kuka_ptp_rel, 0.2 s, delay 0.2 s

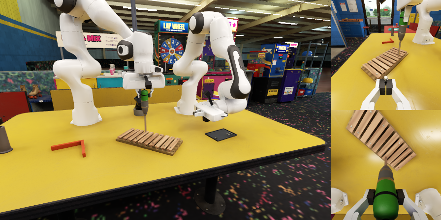R joints 27 -7 19 144 5 44 42, 372 -33 226, -2 0 -100, 1 -100 0, 36. L joints 7 24 -14 142 83 90 14, 455 211 133, -2 -99 -13, -100 2 0, 2. Camera 1155 -174 401, -91 29 -30, 30 95 1

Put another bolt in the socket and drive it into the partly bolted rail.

R: GRIP(0.1)
L: PTP_REL {A1 0.04, A2 -0.04, A3 0.05, A4 0.07, A5 0.06, A6 -0.05, A7 -0.02}
L: GRIP(0.0)
